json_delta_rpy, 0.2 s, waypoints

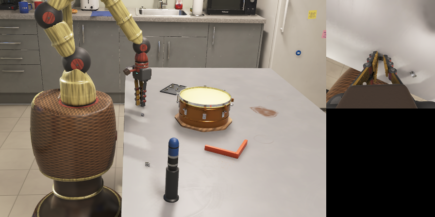R 322 55 23, 1 0 -100, 52 -86 0, 16. Base. Camera 264 -1623 694, 9 92 -39, 100 -8 3

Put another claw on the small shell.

{"arm": {"position": {"x": 3.1, "y": -1.6, "z": 13.5}, "rotation": {"roll": -0.1, "pitch": 0.1, "yaw": -1.5}, "grip": 0.00}}
